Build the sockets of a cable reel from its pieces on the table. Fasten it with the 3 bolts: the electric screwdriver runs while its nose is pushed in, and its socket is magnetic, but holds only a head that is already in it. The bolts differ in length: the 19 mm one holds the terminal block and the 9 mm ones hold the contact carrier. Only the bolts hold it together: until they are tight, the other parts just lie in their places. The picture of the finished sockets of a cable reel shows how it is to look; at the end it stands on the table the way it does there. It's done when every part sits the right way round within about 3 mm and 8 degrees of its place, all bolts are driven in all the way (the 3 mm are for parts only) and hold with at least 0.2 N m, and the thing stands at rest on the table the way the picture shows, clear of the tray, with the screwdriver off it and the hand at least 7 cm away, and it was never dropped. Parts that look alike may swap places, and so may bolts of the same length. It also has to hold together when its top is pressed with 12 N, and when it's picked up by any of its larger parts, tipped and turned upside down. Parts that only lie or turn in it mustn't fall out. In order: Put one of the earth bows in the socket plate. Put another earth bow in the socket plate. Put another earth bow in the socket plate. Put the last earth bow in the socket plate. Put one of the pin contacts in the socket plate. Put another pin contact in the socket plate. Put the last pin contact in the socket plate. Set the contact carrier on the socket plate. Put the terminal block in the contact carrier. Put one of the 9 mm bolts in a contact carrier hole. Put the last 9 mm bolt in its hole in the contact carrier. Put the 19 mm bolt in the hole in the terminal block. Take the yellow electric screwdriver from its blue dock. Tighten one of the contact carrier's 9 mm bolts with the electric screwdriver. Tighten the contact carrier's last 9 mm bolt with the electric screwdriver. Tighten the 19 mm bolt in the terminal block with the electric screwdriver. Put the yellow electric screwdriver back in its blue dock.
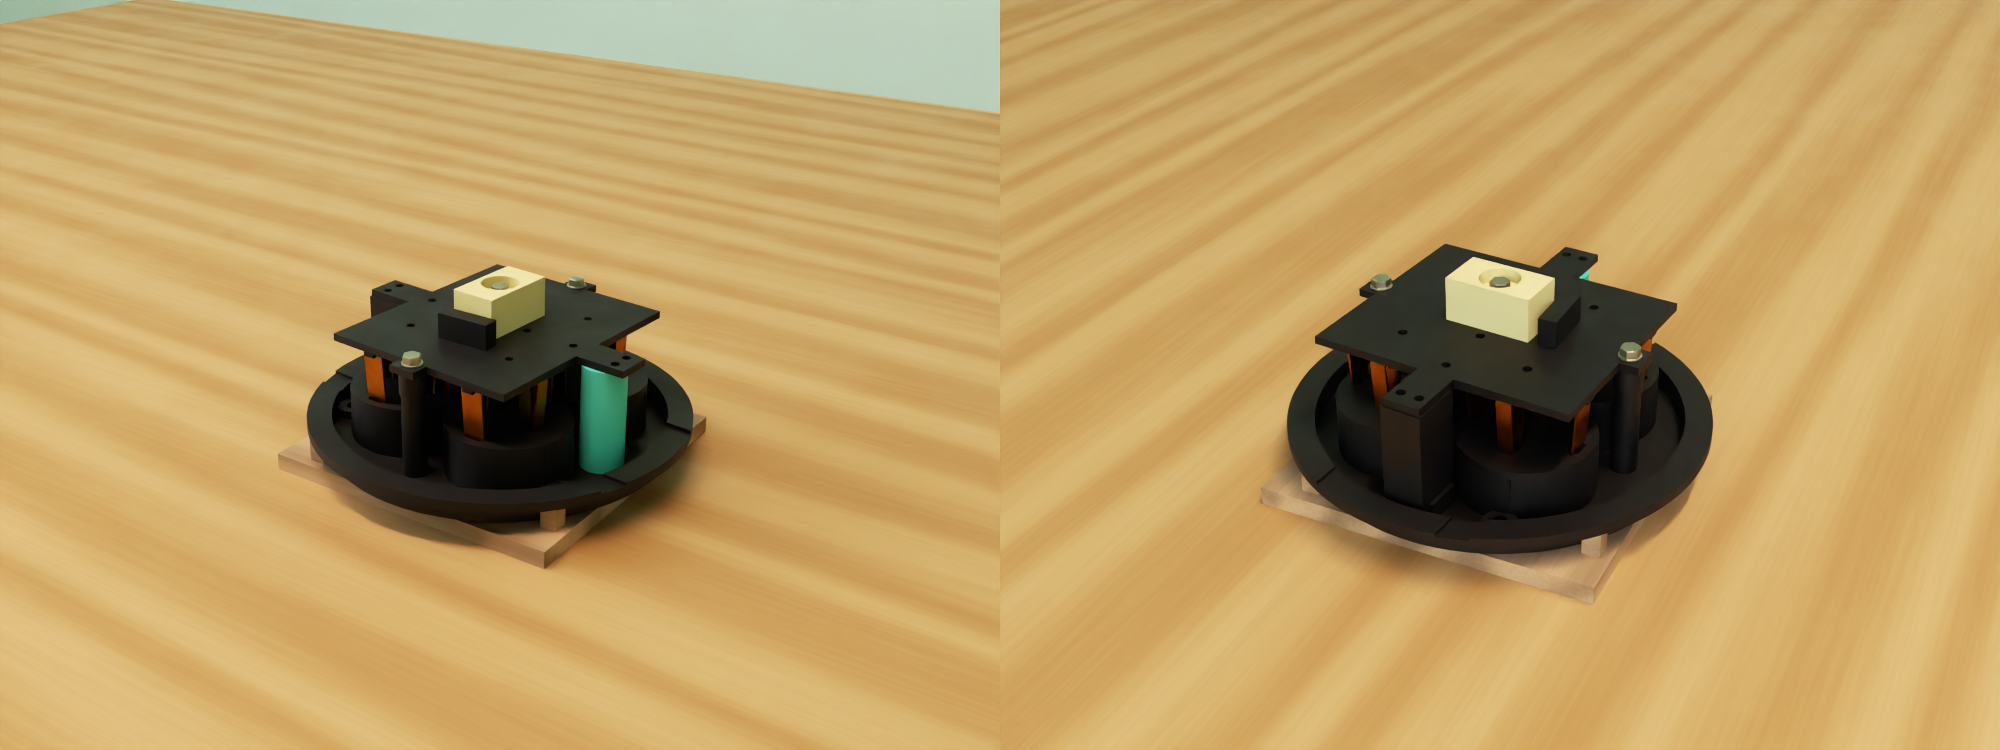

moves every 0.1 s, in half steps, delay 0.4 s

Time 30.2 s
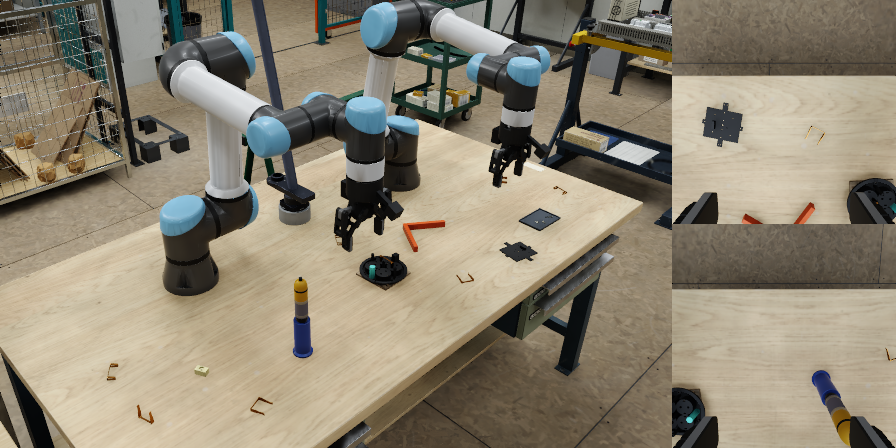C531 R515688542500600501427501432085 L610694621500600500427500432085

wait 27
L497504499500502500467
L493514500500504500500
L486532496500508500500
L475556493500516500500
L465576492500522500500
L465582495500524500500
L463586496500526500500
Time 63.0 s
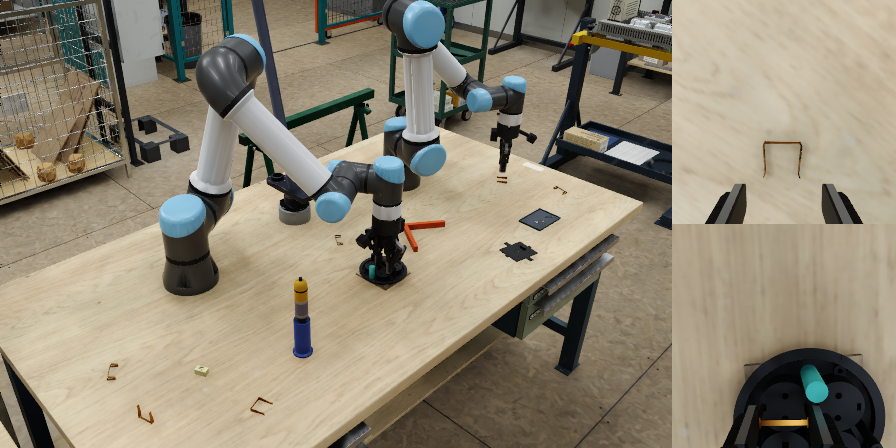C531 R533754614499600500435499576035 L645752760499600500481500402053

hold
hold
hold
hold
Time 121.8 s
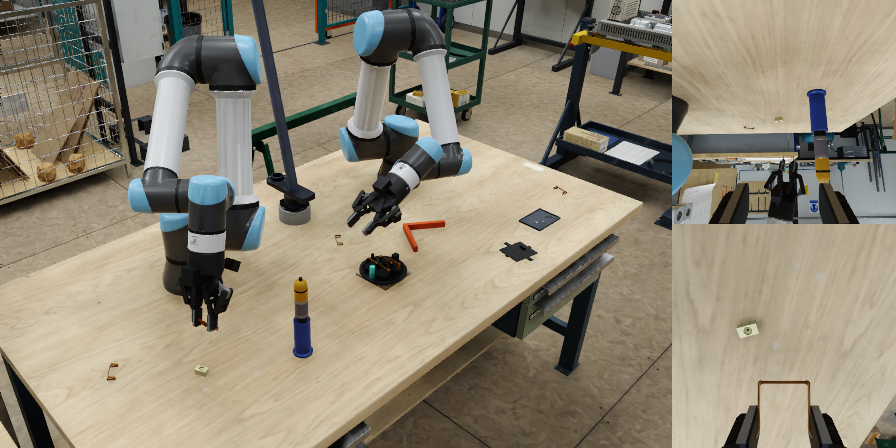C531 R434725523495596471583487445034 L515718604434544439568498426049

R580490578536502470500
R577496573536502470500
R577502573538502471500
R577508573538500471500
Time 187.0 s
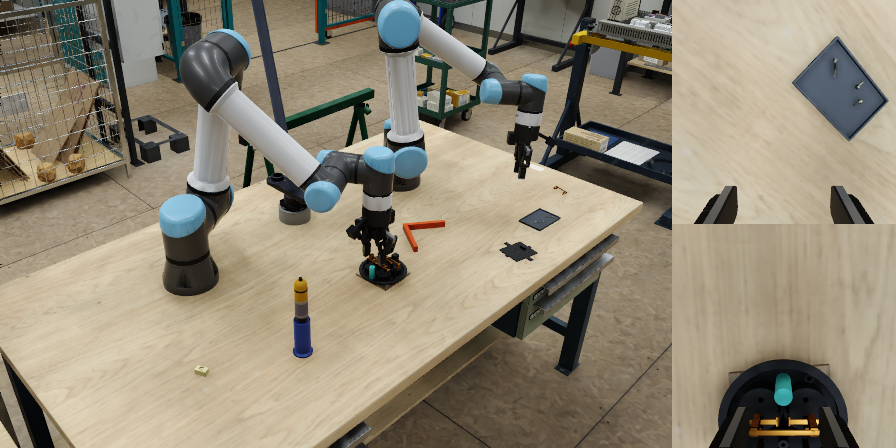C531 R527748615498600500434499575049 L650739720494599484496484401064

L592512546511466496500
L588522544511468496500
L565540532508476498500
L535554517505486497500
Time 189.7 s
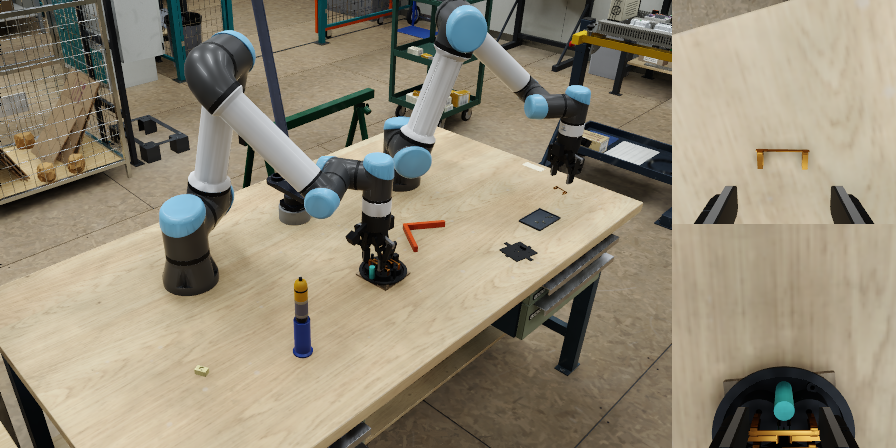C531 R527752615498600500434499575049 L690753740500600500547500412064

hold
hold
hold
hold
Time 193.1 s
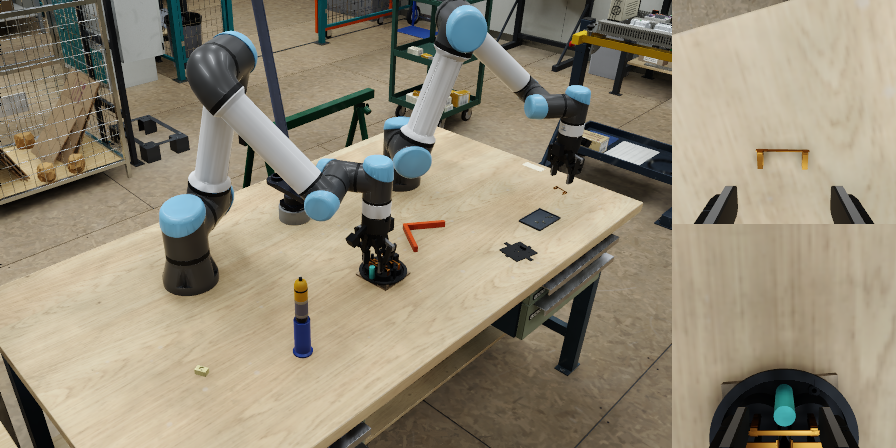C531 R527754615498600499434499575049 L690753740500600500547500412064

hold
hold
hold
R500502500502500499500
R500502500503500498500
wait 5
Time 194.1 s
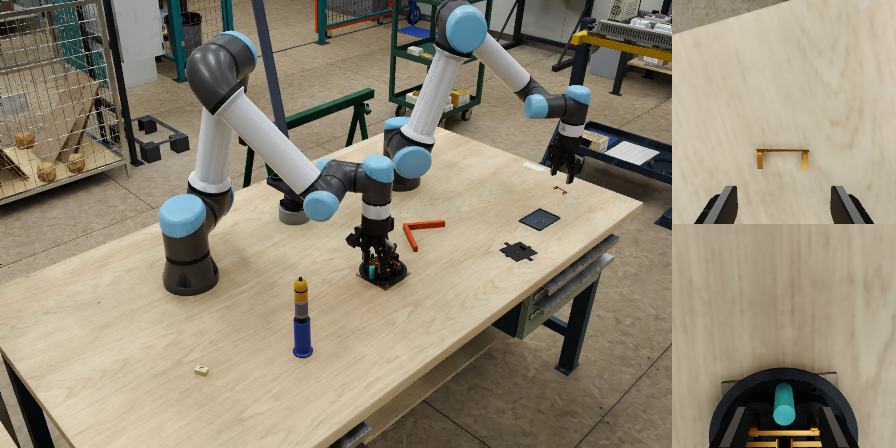C531 R527754615499600501434499575049 L690753740500600500547500412064

hold
hold
hold
R499502498
hold
hold
R499502498
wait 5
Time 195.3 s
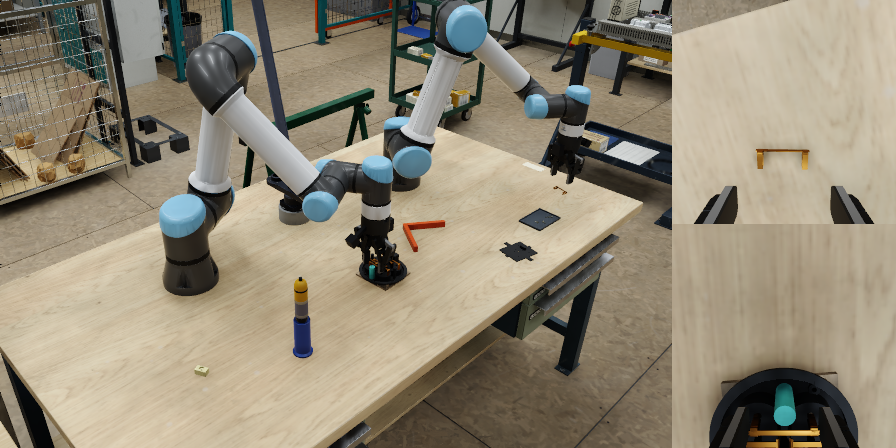C531 R527754615500600501433499575049 L690753740500600500547500412064

hold
R499502498500502500514
R499502498500502500504
R500500500
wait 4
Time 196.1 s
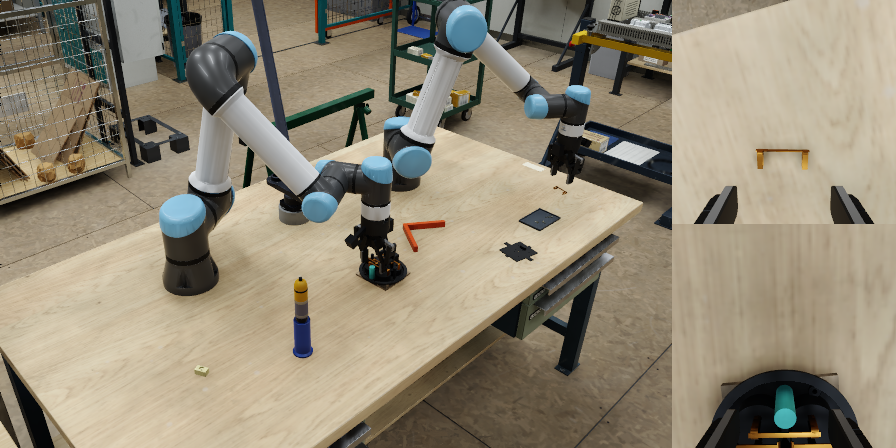C531 R526754615500600501434499575053 L690753740500600500547500412064

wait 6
R500498500
R500496500
R500496500
R500496500
R500494500
R500494500
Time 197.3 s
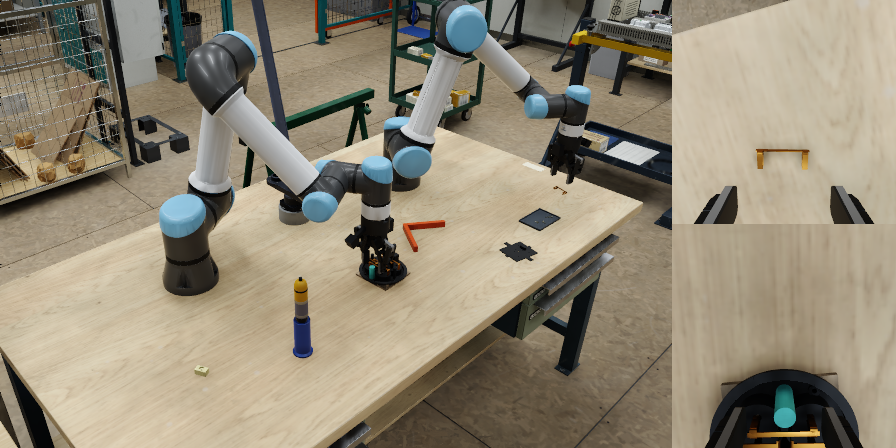C531 R527754615500600501434499575053 L690753740500600500547500412064

R500496500
hold
hold
hold
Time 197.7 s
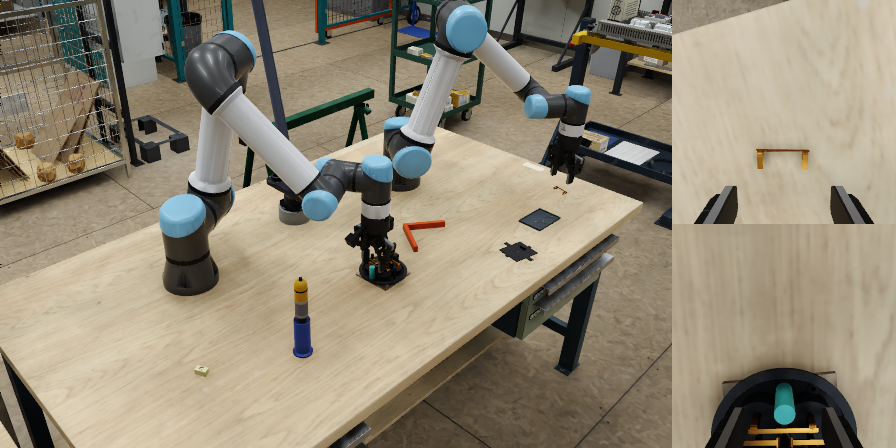C531 R526753615500600501434499575053 L690753740500600500547500412064

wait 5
R500492500 L498488501
R498480501500500500504 L497472499
R498466501 L494444501
R500462500 L486422504
R502484499499500498500 L476408507
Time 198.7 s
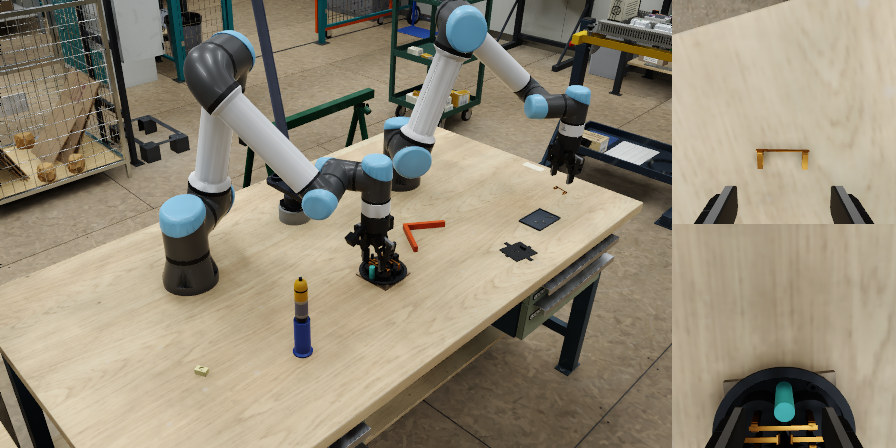C531 R526752615499600501434499575053 L690753740499600500547500412064

R500522500 L465412507
R498534501 L459416505
R500522500 L457416506
R502508499 L456416505
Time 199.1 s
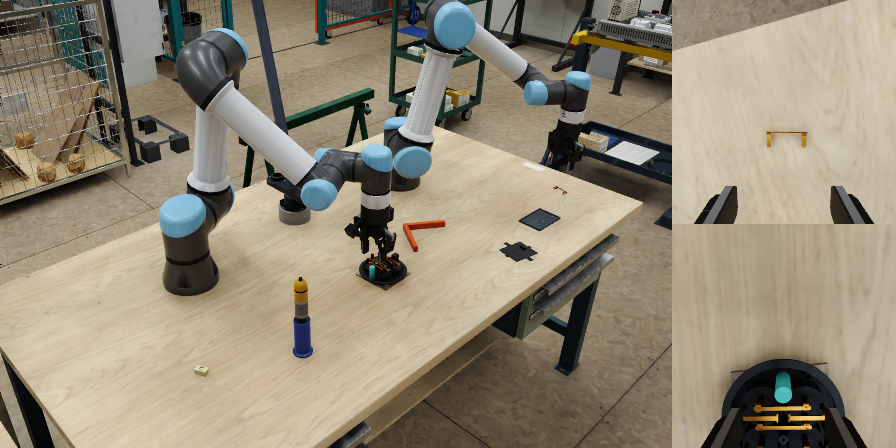C531 R527745615500600501434500575057 L688739740500600500547500412064

L456414505
R500502500 L456416505
L459420505
L466428506
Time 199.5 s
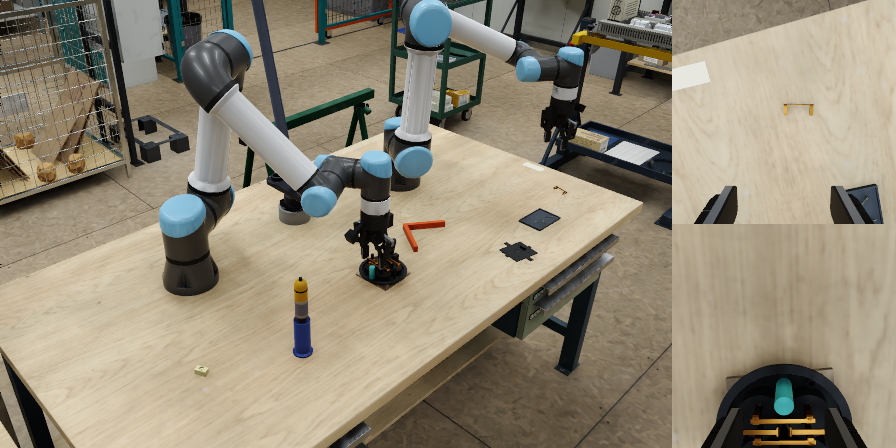C531 R526750615500600501434500575057 L679721742500600500547500412064

L472440504
L480462502
L487474501
L492490502
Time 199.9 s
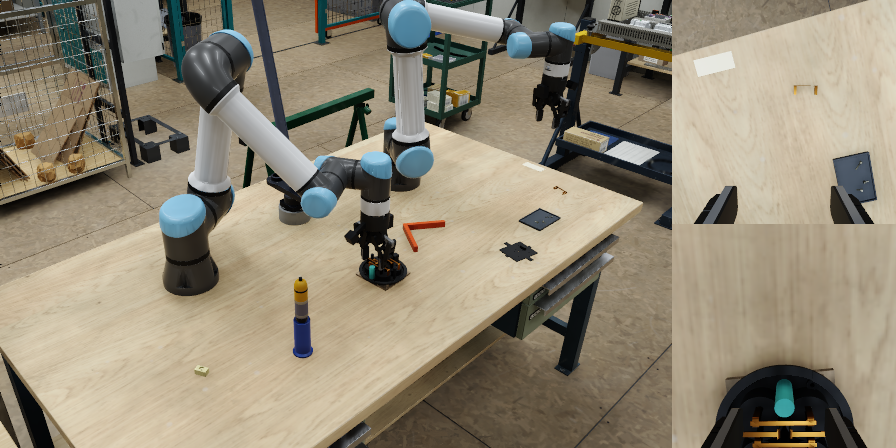C531 R526751615500600501434500575057 L670703743501600500547500412064

hold
L500500500
hold
hold
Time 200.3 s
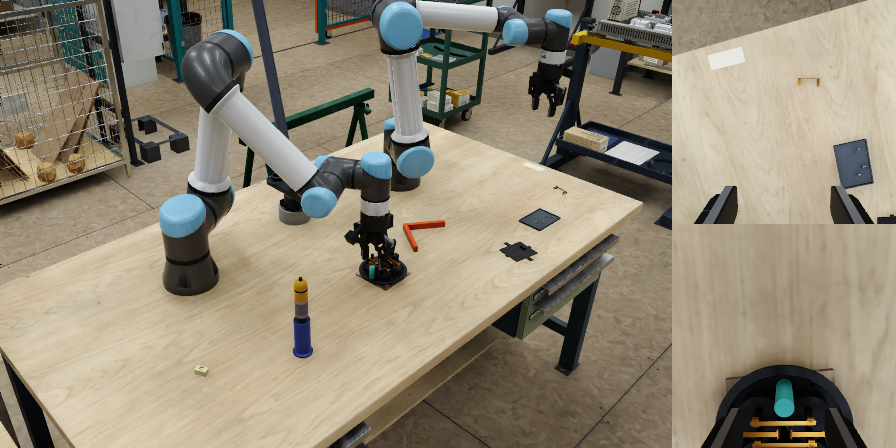C531 R526751615500600501434500575057 L666695743500600500547500412064

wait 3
R500502500
R500506500
R500508500
R500510500
R500510500
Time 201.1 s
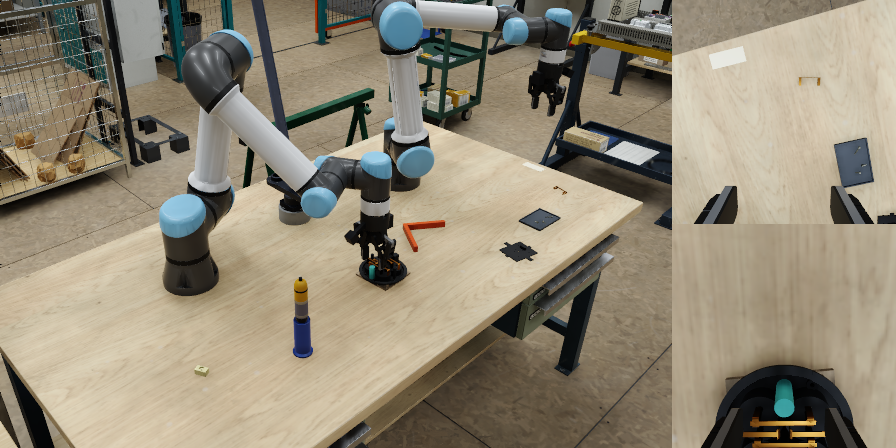C531 R526751615500600501434500575057 L666695743500600500547500412064

R500510500
R502506499
R502504499
hold
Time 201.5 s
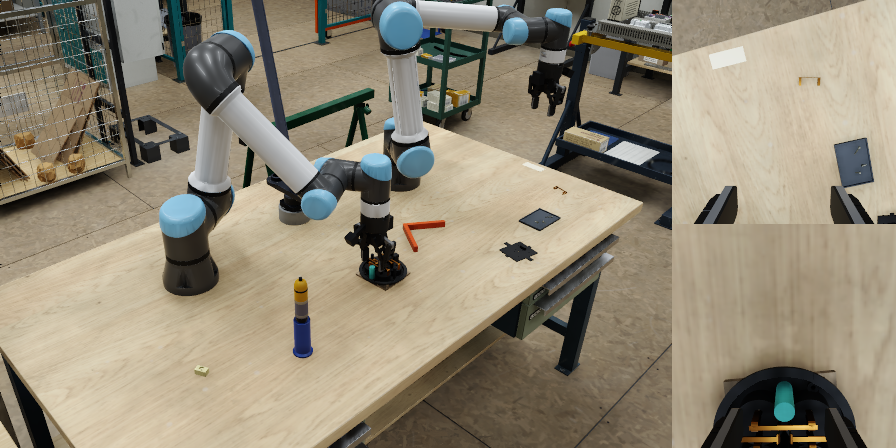C531 R526752615500600501434500575057 L666695743500600500547500412064

hold
hold
hold
hold
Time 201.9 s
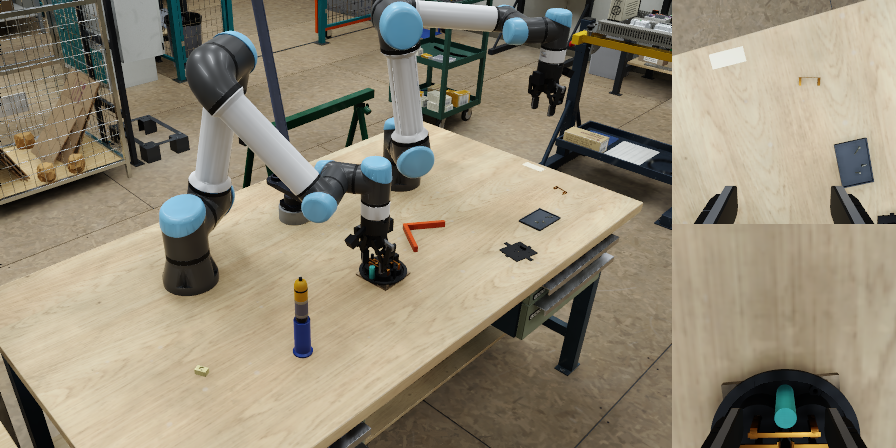C531 R527754615500600501434500575057 L666695743500600500547500412064

R501500502500500500487
hold
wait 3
R500502500500500500495
hold
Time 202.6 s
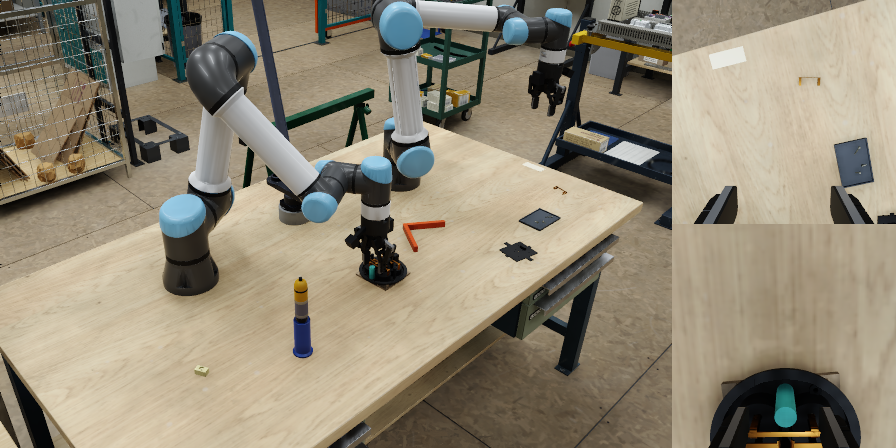C531 R527754615501600501434500575049 L666695743500600500547500412064

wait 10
R500500500
hold
R498500501501500497500
hold
hold
hold
hold
hold
hold
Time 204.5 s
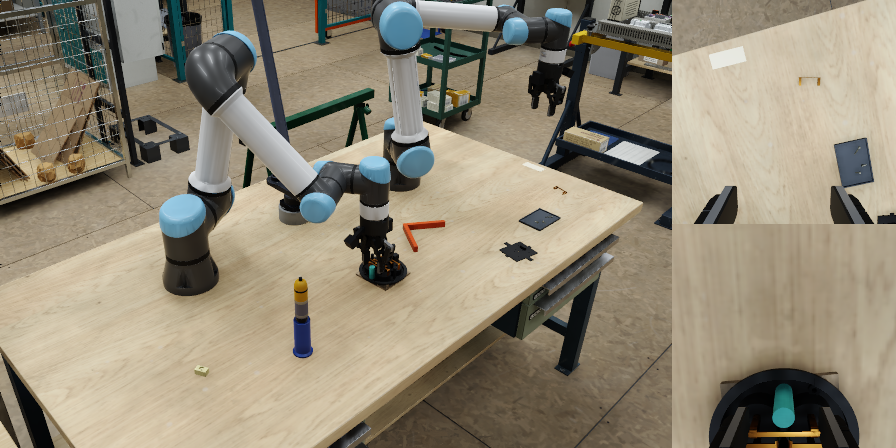C531 R527754615502600501434500575049 L666695743500600500547500412064

hold
R500500500500500500514
R500500500500500500504
hold
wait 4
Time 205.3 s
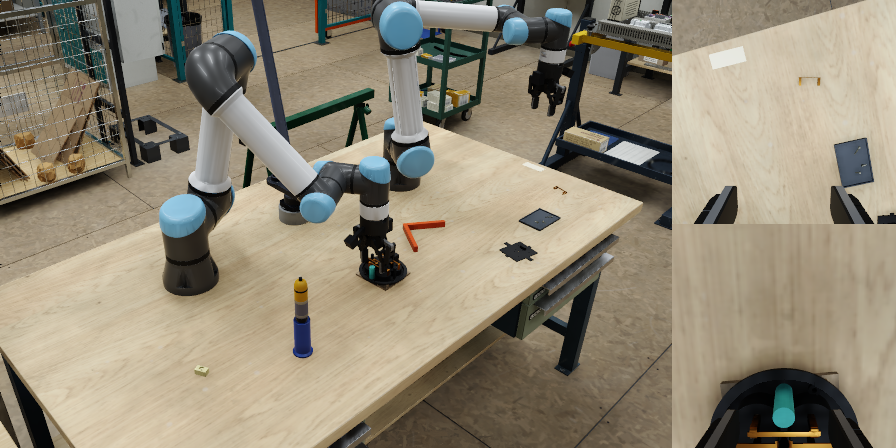C531 R527754615502600501434500575051 L666695743500600500547500412064

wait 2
R500498500
R500496500
R500496500
R500494500
R500494500
R502494499
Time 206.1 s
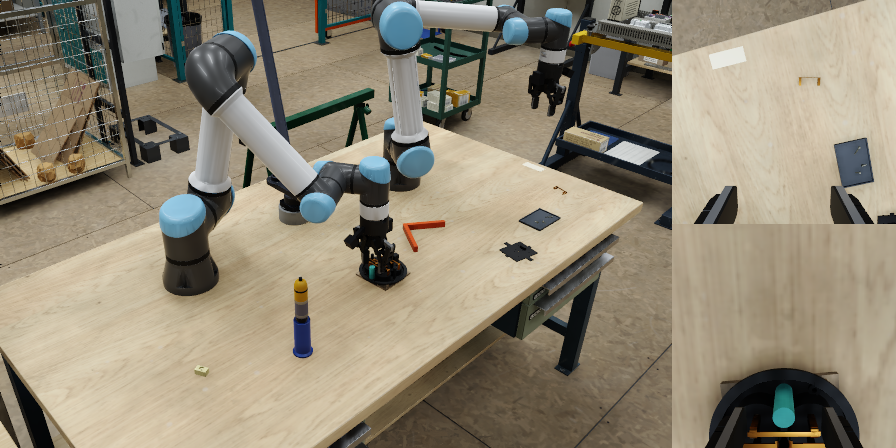C531 R527754615502600501434500575053 L666695743500600500547500412064

R502496499
R500496500
hold
hold
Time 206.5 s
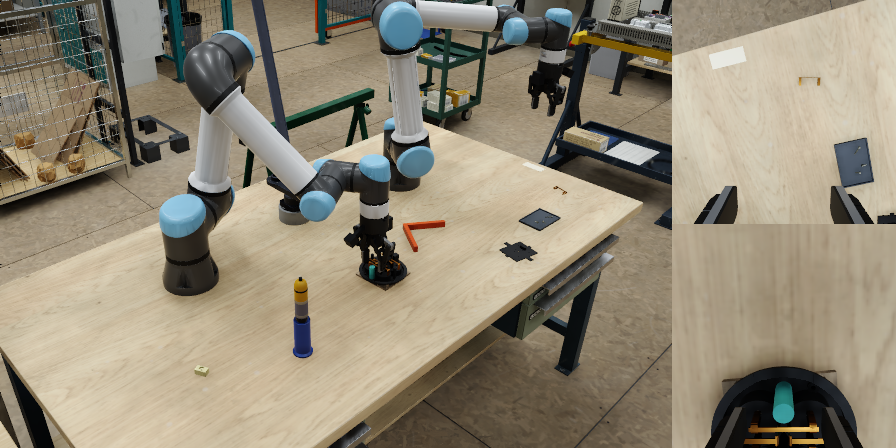C531 R526753615502600501434500575053 L666695743500600500547500412064

hold
hold
hold
hold
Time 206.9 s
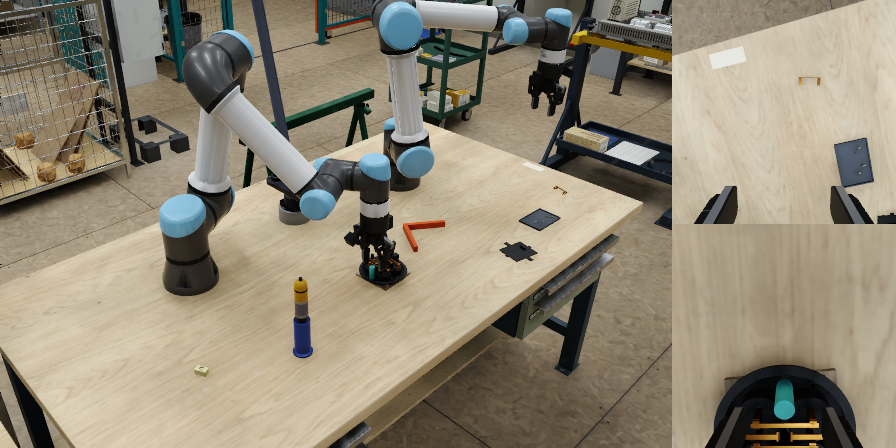C531 R527752615502600501434500575053 L666695743500600500547500412064

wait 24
R499500498 L502502499
R491494492 L506512499
R482486481 L513528499
R468472465 L527552498
R454462453 L539572496
R447456448 L544584495
R440454445 L545586494
R443456445 L543584494
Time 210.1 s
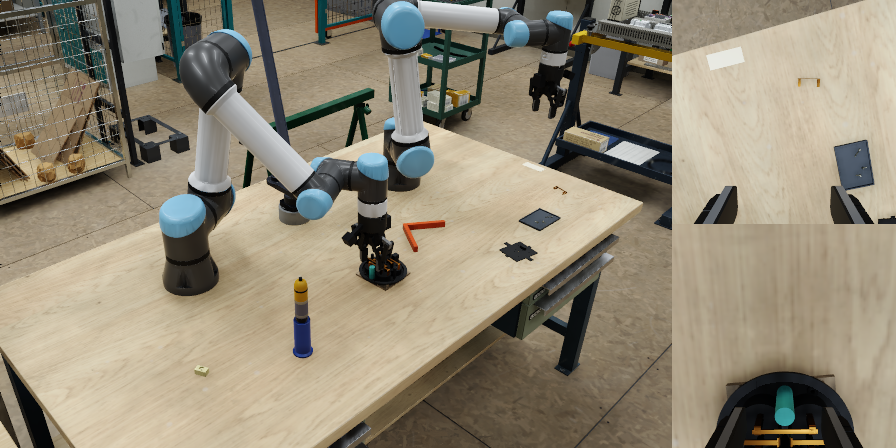C531 R525751613502600501434500575053 L667698743499600500547500412064

R443458445 L544586493
R452466454 L544586495
R463474464 L542588496
R474482476 L536586495
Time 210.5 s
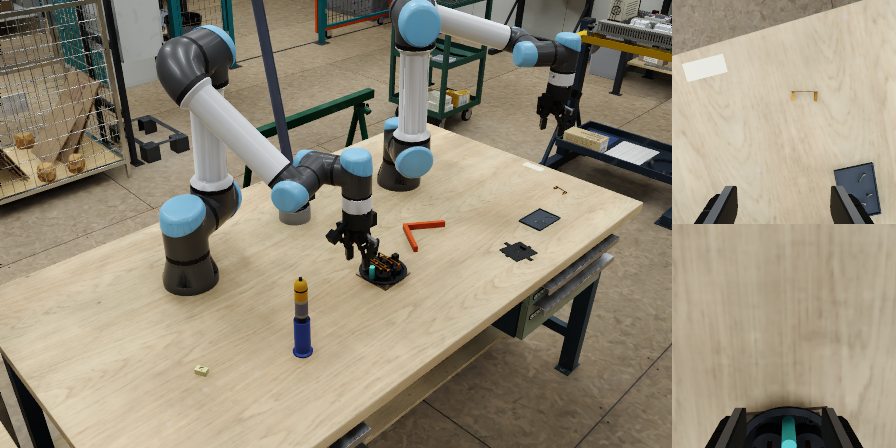C531 R514742602503600501434501575053 L676714742499600500547501412064

R485488486 L530584492
R494494494 L519574493
L509562495
L503542498
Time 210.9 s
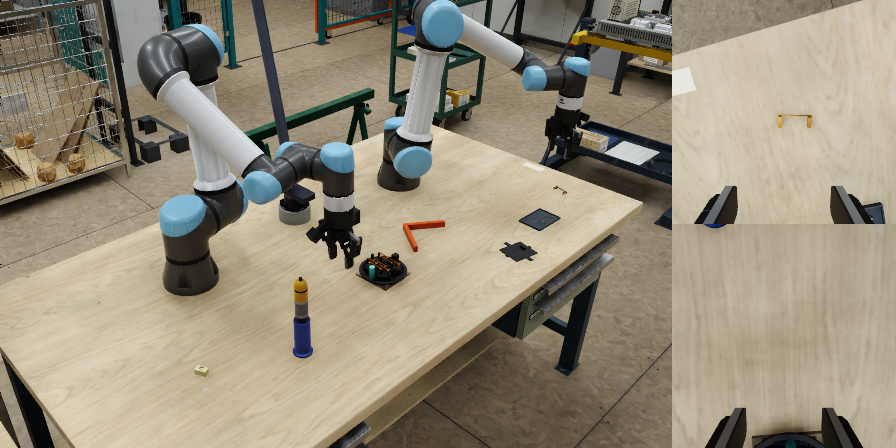C531 R503734592503600501434501575053 L685733741498600500547501412064

L500524500
L500512500
hold
hold
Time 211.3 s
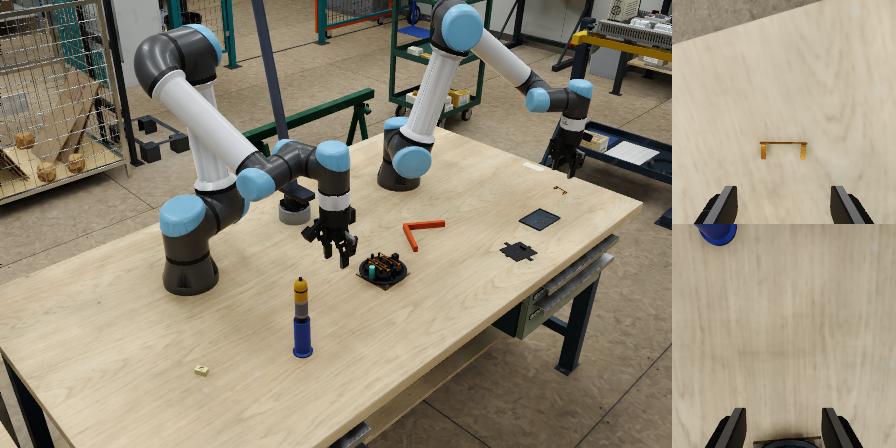C531 R501732590502600501434501575053 L690749740499600500547501412064

hold
hold
hold
hold
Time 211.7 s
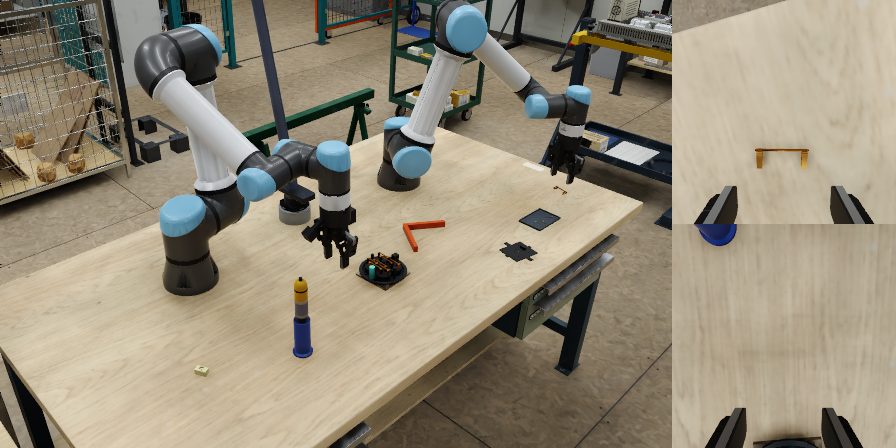C531 R501732590502600501434500575053 L690753740499600500547500412064

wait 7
L500506500
L498516501
L497528499
L497536502
L498538501
L500534500
L500526500
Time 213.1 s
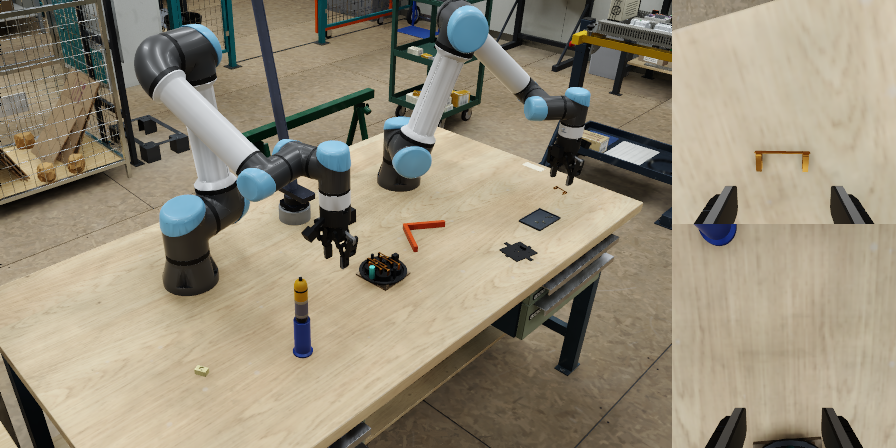C531 R501732590502600501434500575053 L690755740499600500547500412064

L498516501
hold
L500502500
L501500502500500500478
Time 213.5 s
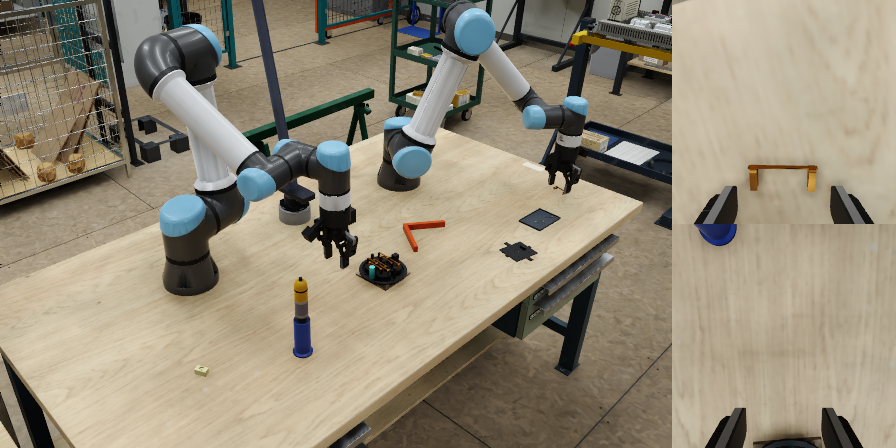C531 R501732590502600501434500575053 L689763740499600500547500412064

L500500500
hold
L500502500
hold
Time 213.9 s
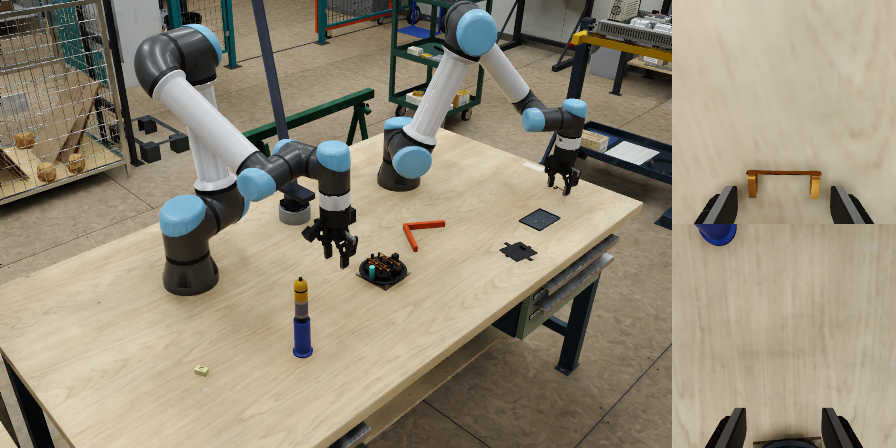C531 R501732590502600501434500575053 L689764740499600500547500412064

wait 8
R501500502500500500509 L500498500
R515496510502498496500 L500484500
R533492520507498492500 L498466501
R558488536515500486500 L493438495498504501500
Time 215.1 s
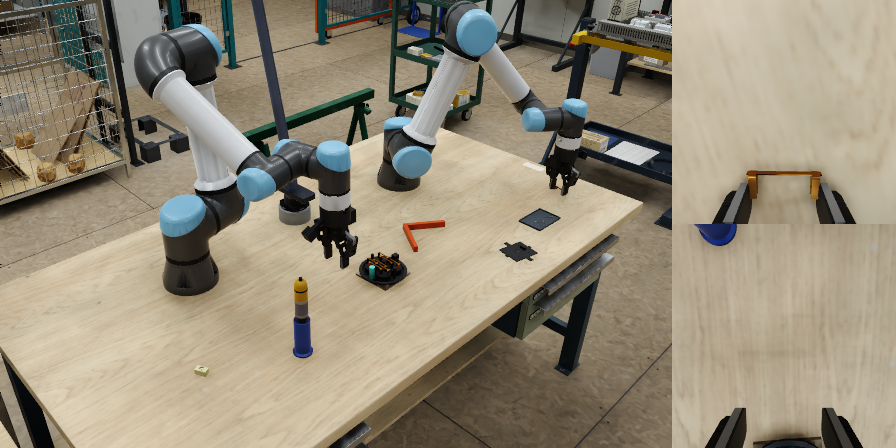C531 R501732590502600501434500575053 L689764740499600500547500412046

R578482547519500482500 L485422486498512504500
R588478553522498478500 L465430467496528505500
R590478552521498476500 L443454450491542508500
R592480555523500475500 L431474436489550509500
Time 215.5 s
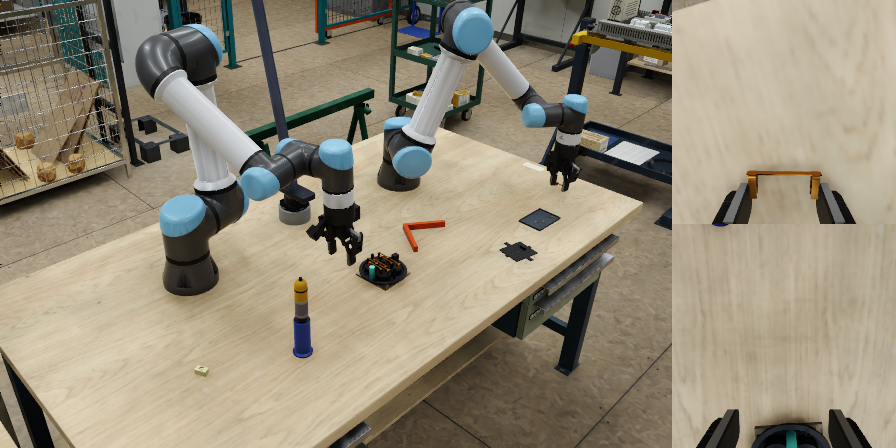C531 R506731593506600505434501575062 L689759740500600500546500411046

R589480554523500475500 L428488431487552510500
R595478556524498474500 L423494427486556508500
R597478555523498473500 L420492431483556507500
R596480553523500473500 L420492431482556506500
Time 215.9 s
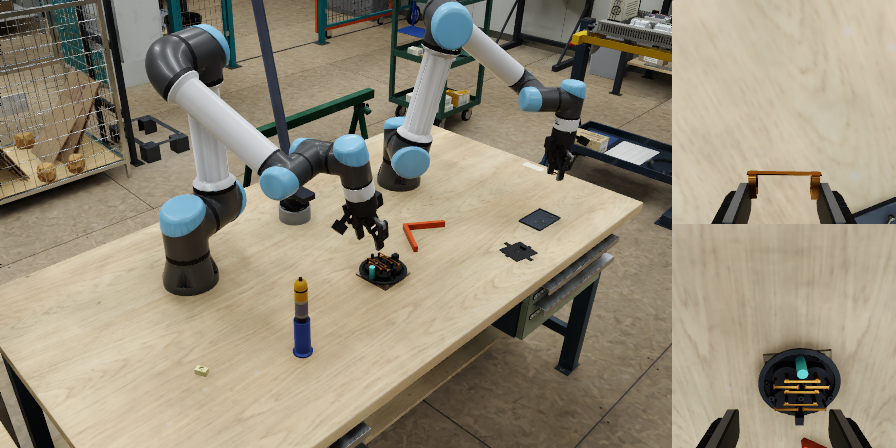C531 R525727604520596519433499574062 L680746732496600496525497403047

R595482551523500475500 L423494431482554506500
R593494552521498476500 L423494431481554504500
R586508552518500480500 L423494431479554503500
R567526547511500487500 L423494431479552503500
